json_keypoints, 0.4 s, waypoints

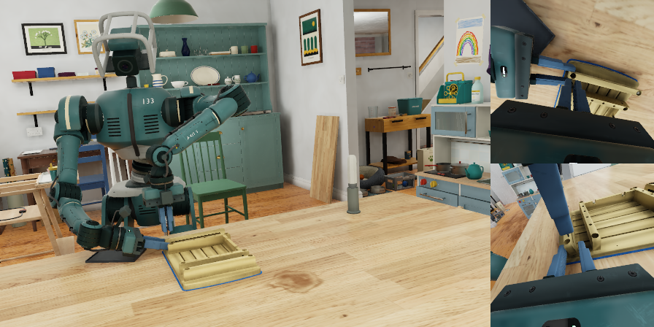R 468 96 29, -22 92 -32, 97 23 0, 24. L 465 108 79, 0 0 -100, -31 95 0, 6. Base. Camera 1702 215 447, -98 11 -16, 12 99 -8
{"right": {"points": [494.4, -14.6, 67.9, 446.9, 90.9, 29.4, 489.4, 100.9, 29.2]}, "left": {"points": [465.2, 107.5, 198.8, 461.3, 120.2, 78.9, 469.3, 95.5, 78.8]}, "base": [0.0, 0.0, 0.000]}

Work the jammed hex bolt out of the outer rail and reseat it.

{"right": {"points": [494.2, -14.2, 69.2, 448.6, 91.3, 29.3, 487.7, 100.5, 29.2]}, "left": {"points": [465.1, 107.0, 198.8, 462.3, 117.4, 78.9, 468.3, 98.3, 78.8]}}
